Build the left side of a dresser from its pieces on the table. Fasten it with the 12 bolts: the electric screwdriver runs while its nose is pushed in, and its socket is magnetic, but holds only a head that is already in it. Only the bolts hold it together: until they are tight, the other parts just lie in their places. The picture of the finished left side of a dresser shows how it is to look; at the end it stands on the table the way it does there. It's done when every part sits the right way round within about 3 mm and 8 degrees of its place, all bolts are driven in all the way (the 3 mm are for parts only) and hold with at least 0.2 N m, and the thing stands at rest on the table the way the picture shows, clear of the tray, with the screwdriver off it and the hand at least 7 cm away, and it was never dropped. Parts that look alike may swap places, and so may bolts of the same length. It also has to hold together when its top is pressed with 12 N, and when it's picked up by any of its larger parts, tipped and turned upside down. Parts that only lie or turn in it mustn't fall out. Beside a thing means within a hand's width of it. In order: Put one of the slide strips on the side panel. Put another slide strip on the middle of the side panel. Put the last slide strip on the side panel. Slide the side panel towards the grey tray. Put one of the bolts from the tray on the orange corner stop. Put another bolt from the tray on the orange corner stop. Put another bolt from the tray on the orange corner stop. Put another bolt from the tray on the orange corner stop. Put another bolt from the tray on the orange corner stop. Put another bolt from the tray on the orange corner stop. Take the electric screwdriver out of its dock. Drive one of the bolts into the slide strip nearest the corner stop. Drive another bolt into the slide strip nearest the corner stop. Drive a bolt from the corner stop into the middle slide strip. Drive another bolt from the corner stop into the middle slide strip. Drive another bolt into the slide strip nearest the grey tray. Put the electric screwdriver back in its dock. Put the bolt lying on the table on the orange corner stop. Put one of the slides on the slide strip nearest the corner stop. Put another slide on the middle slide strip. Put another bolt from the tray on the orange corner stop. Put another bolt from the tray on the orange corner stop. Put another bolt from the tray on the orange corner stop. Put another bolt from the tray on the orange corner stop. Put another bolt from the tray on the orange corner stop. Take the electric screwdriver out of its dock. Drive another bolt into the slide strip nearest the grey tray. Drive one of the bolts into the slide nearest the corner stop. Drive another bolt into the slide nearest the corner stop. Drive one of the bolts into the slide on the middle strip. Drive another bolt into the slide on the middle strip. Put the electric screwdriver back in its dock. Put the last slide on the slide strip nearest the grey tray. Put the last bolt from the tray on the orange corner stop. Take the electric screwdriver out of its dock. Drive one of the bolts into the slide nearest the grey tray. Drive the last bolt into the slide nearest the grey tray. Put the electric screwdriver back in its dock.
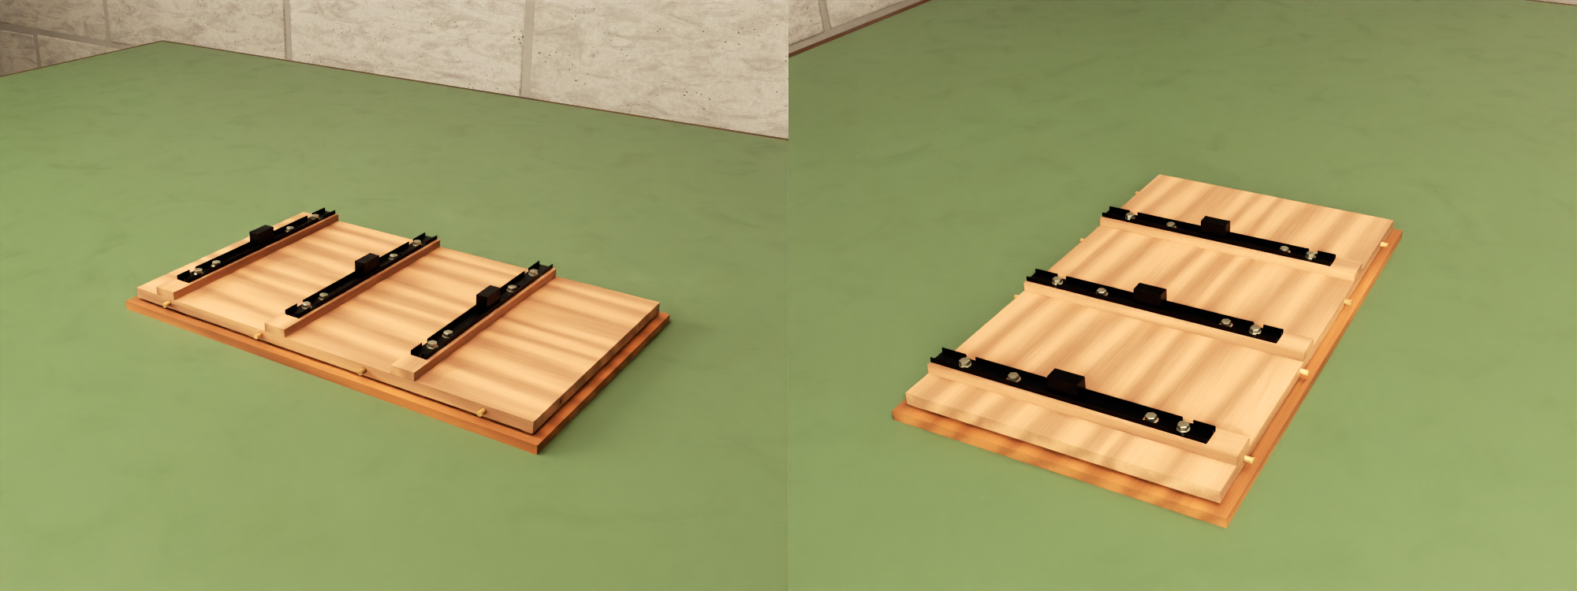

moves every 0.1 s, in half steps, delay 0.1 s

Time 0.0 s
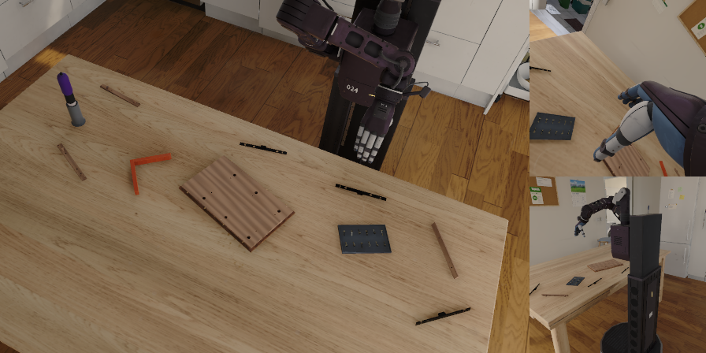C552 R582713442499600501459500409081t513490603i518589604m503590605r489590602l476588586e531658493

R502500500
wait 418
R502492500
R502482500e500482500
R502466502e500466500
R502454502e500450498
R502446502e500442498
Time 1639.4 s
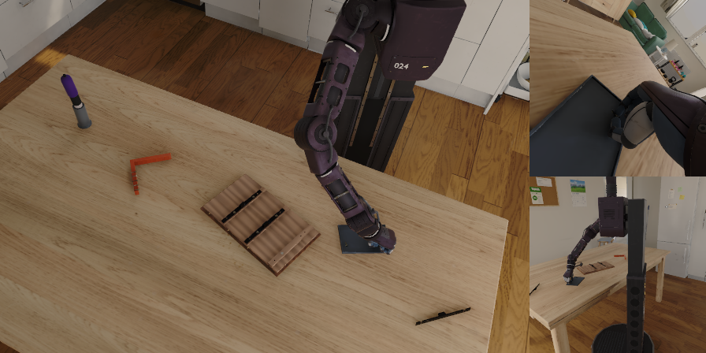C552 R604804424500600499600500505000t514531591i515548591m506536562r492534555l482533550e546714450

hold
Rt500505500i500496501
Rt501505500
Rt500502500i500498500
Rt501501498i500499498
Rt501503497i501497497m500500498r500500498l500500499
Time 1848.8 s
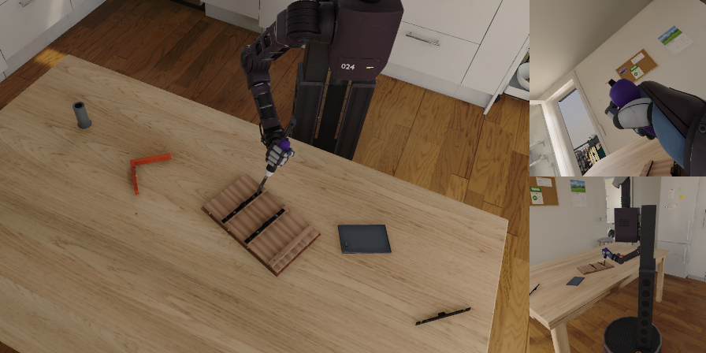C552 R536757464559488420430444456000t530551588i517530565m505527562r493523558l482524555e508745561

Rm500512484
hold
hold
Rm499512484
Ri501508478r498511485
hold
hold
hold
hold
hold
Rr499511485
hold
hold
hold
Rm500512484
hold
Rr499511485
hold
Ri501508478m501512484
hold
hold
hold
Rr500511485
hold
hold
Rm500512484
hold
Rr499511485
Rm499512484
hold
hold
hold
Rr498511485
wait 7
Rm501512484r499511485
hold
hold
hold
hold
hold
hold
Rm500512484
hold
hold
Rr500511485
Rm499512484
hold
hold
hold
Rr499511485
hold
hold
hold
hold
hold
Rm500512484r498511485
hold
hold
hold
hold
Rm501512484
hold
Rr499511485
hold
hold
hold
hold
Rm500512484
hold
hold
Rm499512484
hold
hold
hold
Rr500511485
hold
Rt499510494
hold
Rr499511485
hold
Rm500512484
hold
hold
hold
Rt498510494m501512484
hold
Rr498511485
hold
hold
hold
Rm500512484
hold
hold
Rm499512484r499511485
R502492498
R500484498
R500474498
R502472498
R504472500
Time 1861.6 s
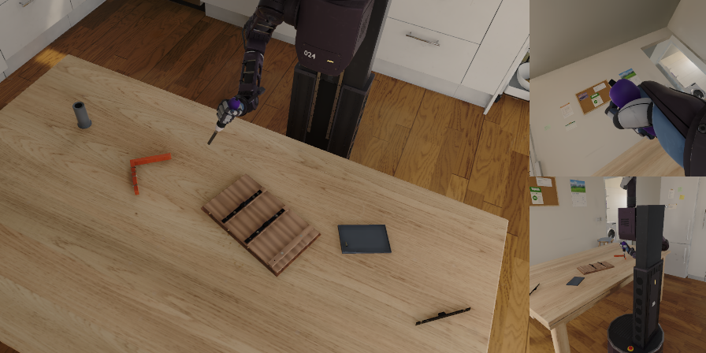C552 R492750496519488403417444491000t530551588i517530565m504527562r492523558l482524555e510743598

hold
Ri500508478
Rl500510486
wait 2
Rr499511484
hold
Rm501512484
Rl501509485
Rr500511484
Ri501508478
hold
Rt498510494
R500500496502500502500
R499506490506496506500
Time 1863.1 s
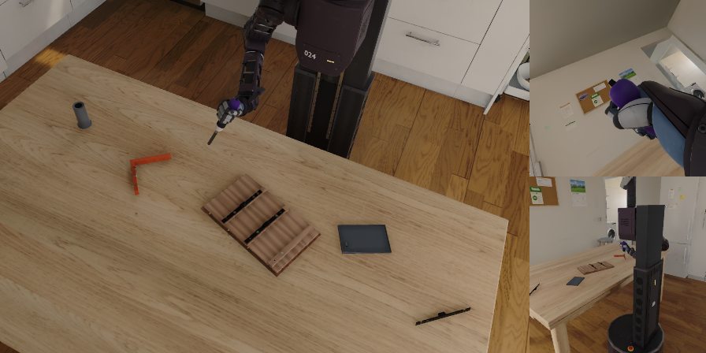C552 R493750496519488403417444490000t530551588i517529564m505527562r493524558l482524555e510743598

R497514482509490515500r499511484
R494526471516482525500
R491536465522476534500m500512484
R485548461529470542500
R481560458532466551500
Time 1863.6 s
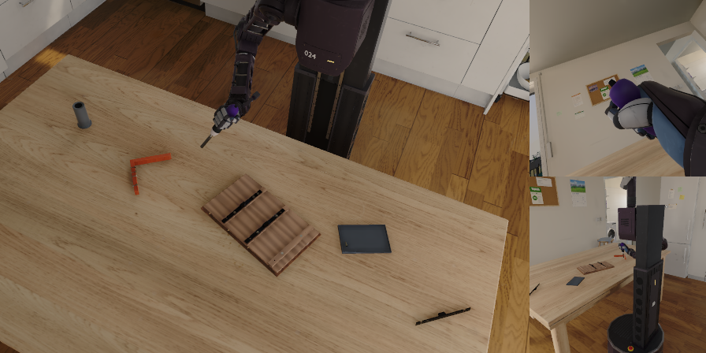C552 R492755491530500405428435477000t530551588i517529564m505527562r493524558l482524554e501743595

R473570464534464555500m499512484
R462576471534464555500
R453576478534464555500
R449576484534464555500r498511484
R443574490534466553500
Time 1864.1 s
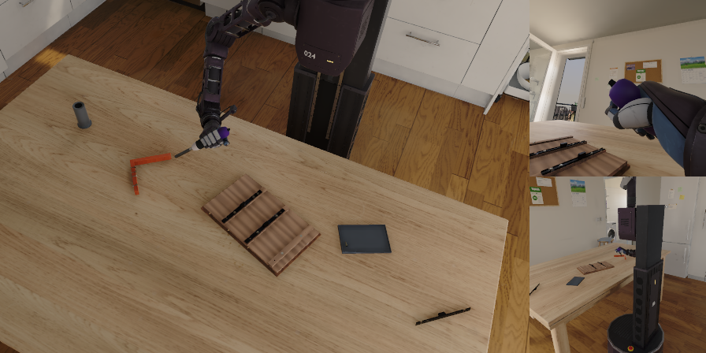C552 R485773484547540422471423443000t530551588i516529564m504527562r493524558l482524554e476737583

R440572495532468549500
R438566501529470544500
R441558506525474540500
R447548506522480534500m500512485
R458542503516484525500
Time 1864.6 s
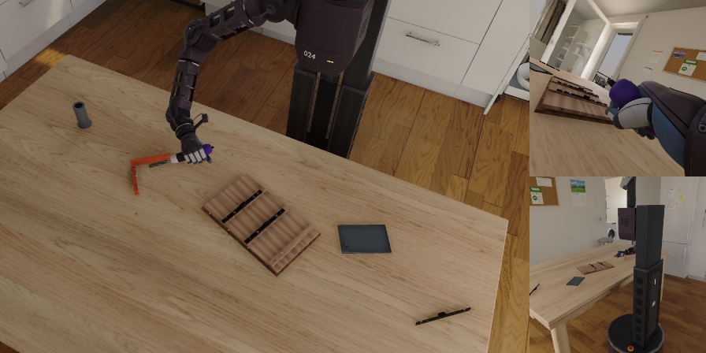C552 R470792484543574448516437424000t530551588i516529564m504527562r492523558l482524554e463731568

R470538500511490517500m501512485r499511485
R480536496
R488530497
R494522498
R498512498
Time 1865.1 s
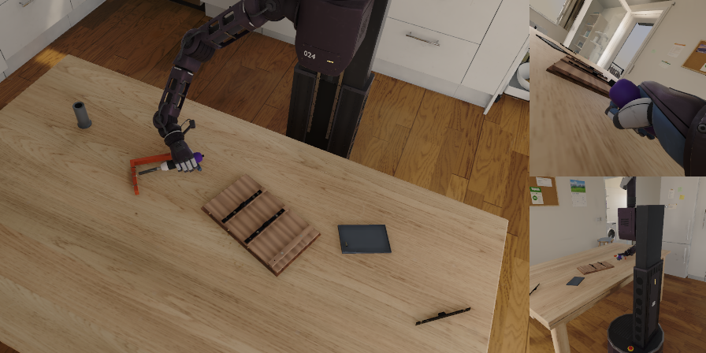C552 R463802484538582457529445422000t530551588i516529564m505527562r493523558l482524554e463734558

hold
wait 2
Rm500512485
R500498500500500502500i500509478r500511485
hold
R502498500
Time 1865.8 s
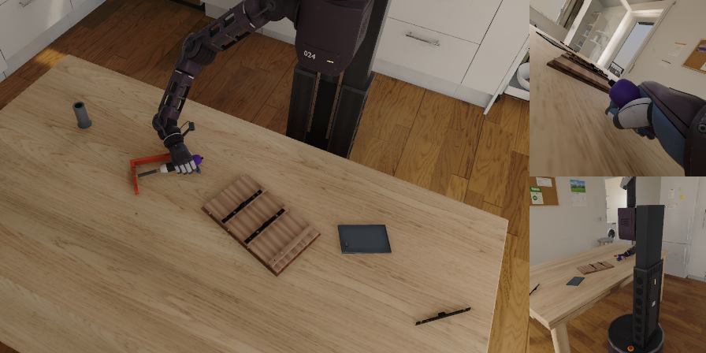C552 R462804484537582457529445421000t530551588i516529564m505527562r493523558l482524554e464735557

Rt499510494l501509485
hold
hold
Rr499511485
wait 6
R500496502r498511485
R500494504
Ri501509478
Rt498510494
hold
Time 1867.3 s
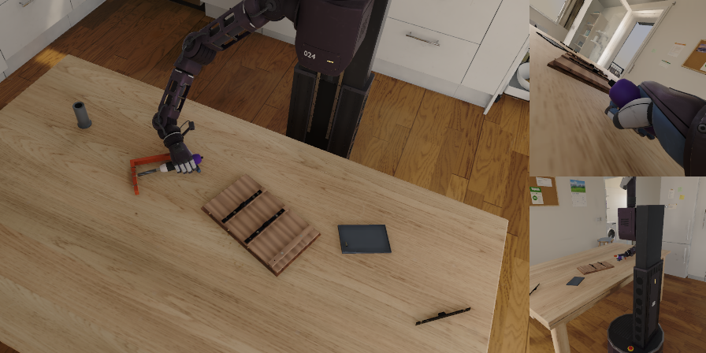C552 R462804485537582457529445422000t530551588i516529564m505527562r492523558l482524554e463735557

hold
hold
hold
hold
Rm499512486r499512485
hold
hold
hold
hold
Rm500512486
hold
Rr500512485
Rm501512486
hold
hold
R500500500
Rm500512485r499511485
R500500500
hold
Rr498511485
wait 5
Rl502510484
hold
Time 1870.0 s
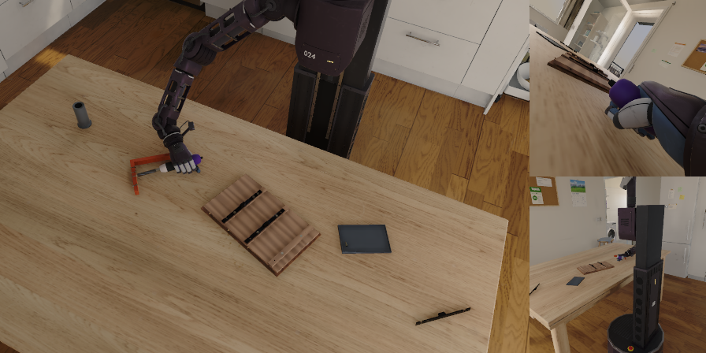C552 R462804485537582457529445422000t530551588i516529564m505527562r493524558l482524554e464735557

hold
hold
Rr499512486
Rl501510485
hold
hold
hold
R500498500
hold
hold
hold
hold
Rr499511485
Rm499512485
hold
hold
Ri500509478
Rm500512485
hold
hold
hold
hold
Rm501512485
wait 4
R500498498i501509478
hold
R498498498
hold
hold
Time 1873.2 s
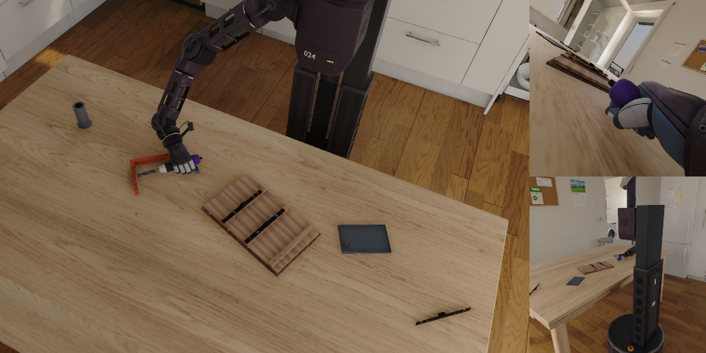C552 R461804484537582457529445422000t530551588i516529564m505527562r493524558l482524554e464735556

R500498500m500512485
R498500500
hold
Rl500510485
R500498500
hold
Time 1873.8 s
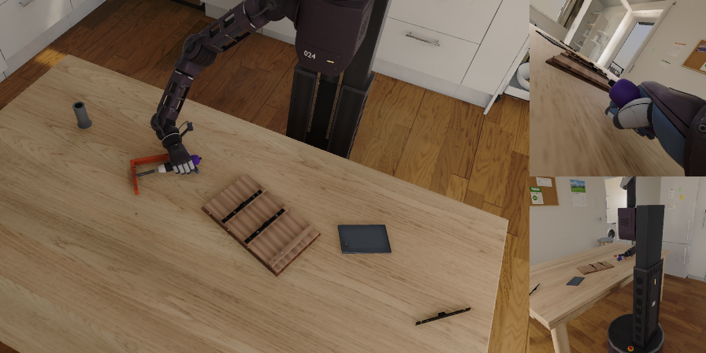C552 R461804484537582457530445422000t530551588i516529564m505527562r493524558l482524554e464735555

R498496500
hold
R500496500l501510486
Rr500511484
hold
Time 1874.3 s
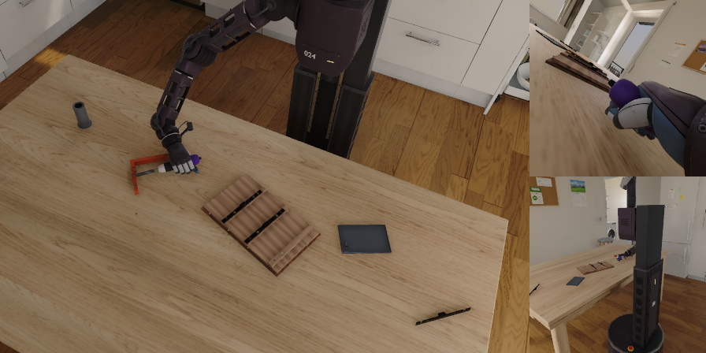C552 R460804484537582457530446422000t530551588i516529564m505527562r493524558l482524554e464735556

Rm499512485
hold
hold
Rr499511485
hold
Rm500512485
hold
hold
hold
Rm501512485
hold
Rr498511485
hold
hold
hold
hold
Rr499511485
Rl501510485
hold
hold
Rm500512485
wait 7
Rr500511485
Rm499512485
hold
hold
hold
hold
Rr499511485
Rm500512485
hold
hold
Rm501512485
hold
hold
hold
hold
Rr498511485
hold
hold
hold
hold
hold
hold
Rr499511485
Rm500512486
hold
hold
hold
hold
hold
hold
Ri500509478r500512485
Rm499512485
hold
hold
hold
hold
Rm500512485r499511485
hold
hold
hold
Ri501509478m501512485
Rr498511485
hold
hold
hold
R502492500
R502480498
R508462495500500496500t499510494
R521448484499504490500
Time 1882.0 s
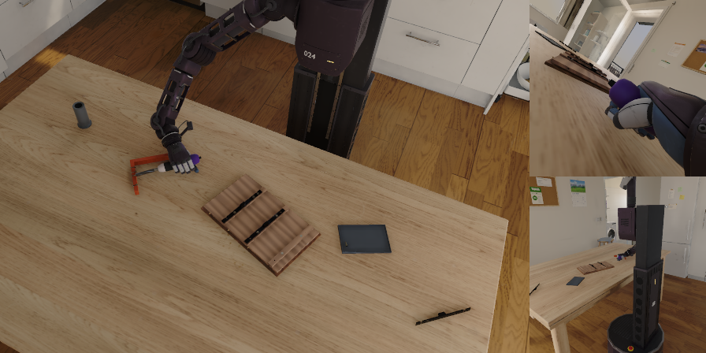C552 R460803484537582457529446421000t530551588i516529564m505527562r492523558l482524554e463734557

R538438469499508482500r499512486
R554436454498512472500m500512485
R564434447497514464500
R566436443497516460500
R565434443497516460500r499511485l502510485
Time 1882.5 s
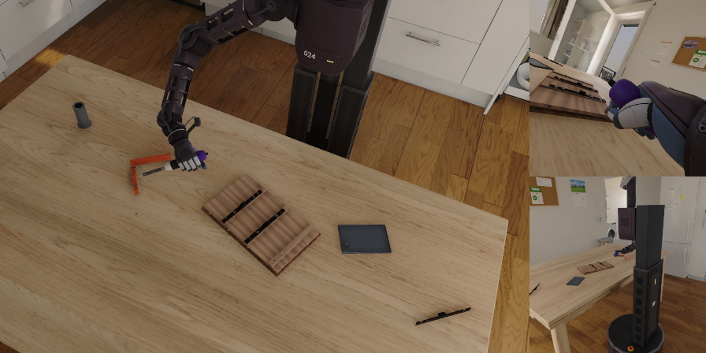C552 R470789476548574453513441421000t531551588i516529564m505527562r493524558l482524554e461730561

R561434442497516458500
R555432442495518458500t498510494
R553432438495520454500
R549432436495520454500
R547434433496520450500
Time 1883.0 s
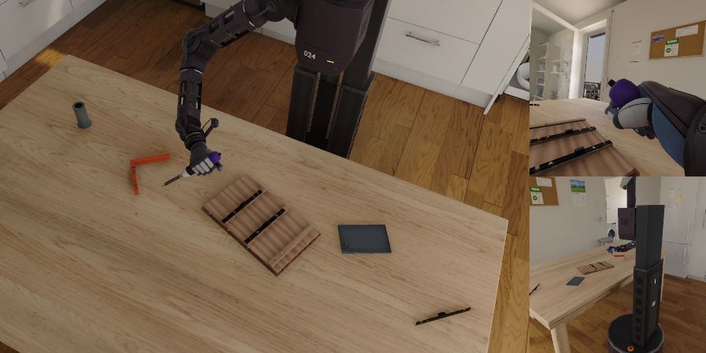C552 R484772461564551443479440423000t530551588i516529564m505527562r493524558l482524554e464735560

R543432431496522446500
R541434429496524442500l501510485
R537436431496526442500m499512485
R531444432496526442500
R523454440496524444500
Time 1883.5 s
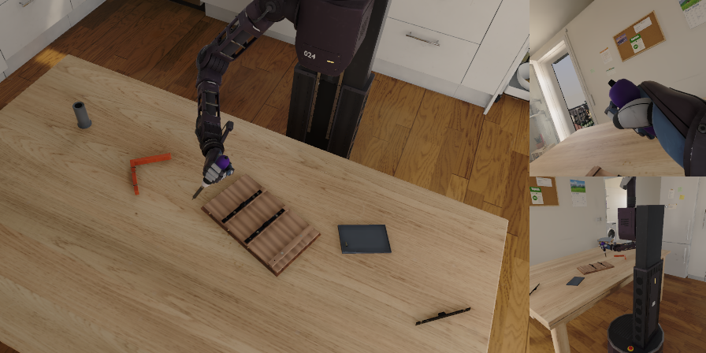C552 R494756444569518429441457432000t530551588i516529564m505527562r493524558l482524554e476746554

R516468447496520450500
R513482459497518460500l501509485
R510500469498514470500
R507512481500510480500m500512486
R505520490501506490500
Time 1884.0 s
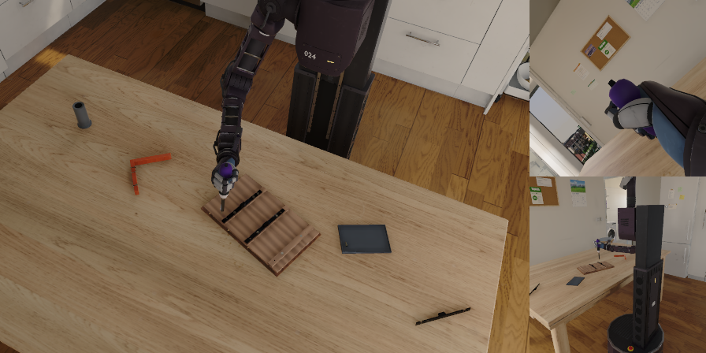C552 R497748431558489419419483444000t530551588i516529564m504527562r493524558l482524554e495757545

R502516498
R502510500m501512486r500511485
hold
hold
Rr499511485
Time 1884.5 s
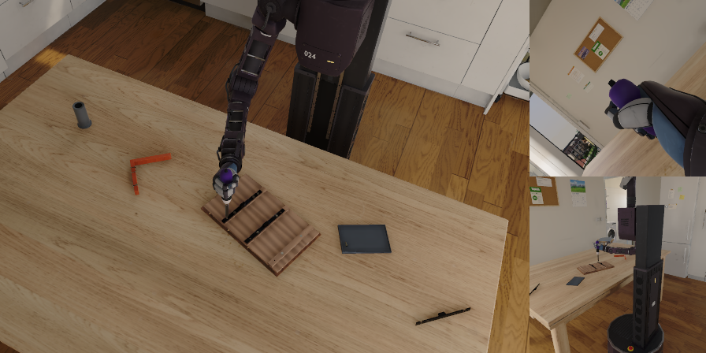C552 R497751430555487418417487446000t530551588i516529564m505527562r493524558l482524554e499758544

hold
hold
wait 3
Rl500509485
hold
hold
